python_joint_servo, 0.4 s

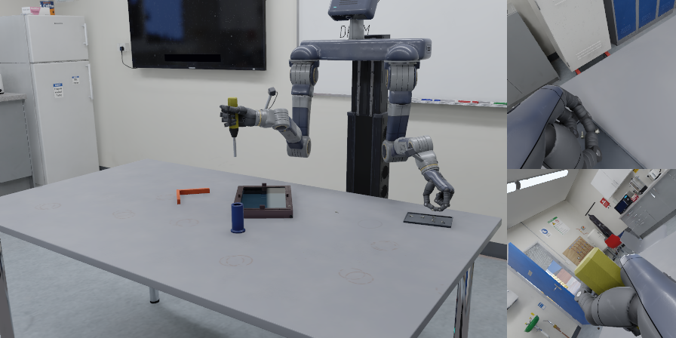R joints -13 16 -3 101 104 52 -35, 601 -230 346, 100 3 4, 3 -99 15, 0, tips 36 63 103, 20 35 71, 5 34 71, -9 29 68, -21 28 67. L joints 26 -9 12 110 -9 -62 48, 361 445 41, 33 -8 -94, -22 -98 1, 0, tips 18 -40 106, 20 -53 107, 7 -45 63, -10 -43 56, -22 -42 51. Torso joints 586. Base. Camera 1998 937 602, -78 -58 -24, -59 81 -2
right.servo_j([-0.223, 0.278, -0.047, 1.768, 1.811, 0.910, -0.606])
right.gripper.move(0.000)
right.move_thumb(0.036, 0.063, 0.103)
right.move_index(0.020, 0.035, 0.071)
right.move_middle(0.005, 0.034, 0.071)
right.move_ring(-0.009, 0.029, 0.068)
right.move_little(-0.021, 0.028, 0.067)
left.servo_j([0.454, -0.157, 0.218, 1.924, -0.159, -1.083, 0.842])
left.gripper.move(0.000)
left.move_thumb(0.018, -0.040, 0.106)
left.move_index(0.020, -0.053, 0.107)
left.move_middle(0.007, -0.045, 0.063)
left.move_ring(-0.010, -0.043, 0.056)
left.move_little(-0.022, -0.042, 0.051)
torso.move(0.586)
base.move(0.000, 0.000, 0.000)

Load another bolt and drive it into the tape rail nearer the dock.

right.servo_j([-0.379, 0.321, -0.135, 1.725, 1.748, 1.063, -0.572])
right.move_thumb(0.034, 0.074, 0.097)
right.move_index(0.021, 0.044, 0.053)
right.move_middle(0.005, 0.044, 0.055)
right.move_ring(-0.010, 0.042, 0.051)
right.move_little(-0.023, 0.040, 0.044)
left.servo_j([0.459, -0.149, 0.324, 2.026, 0.137, -1.153, 0.280])
left.move_thumb(0.019, -0.045, 0.104)
left.move_index(0.020, -0.049, 0.105)
left.move_ring(-0.010, -0.042, 0.056)
left.move_little(-0.021, -0.041, 0.051)
